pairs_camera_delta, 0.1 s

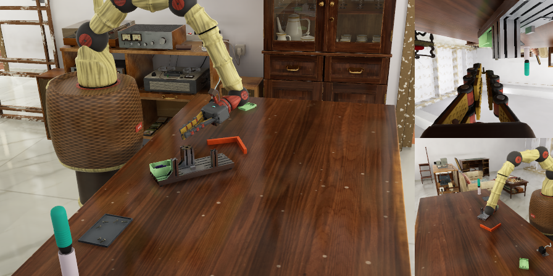R -76 -18 1808, -71 52 -48, 66 27 -70, 6. Base. Camera 809, -4 -92 -39

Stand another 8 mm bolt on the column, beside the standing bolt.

position x=+9 y=+13 z=-19 rotation rx=+0.2 ry=-0.1 rz=-0.4 | base forward=+0 left=+0 turn_left=+0.0
